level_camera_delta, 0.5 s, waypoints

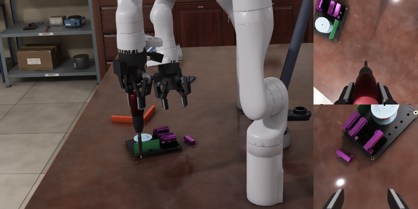R 19 663 1696, 10 94 -31, -85 24 47, 68. L -88 497 1323, 0 100 1, 63 1 -77, 37. Camera 1524, -2 36 93, 100 7 0

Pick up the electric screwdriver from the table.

R517508454518525498500 L498499495499500500463
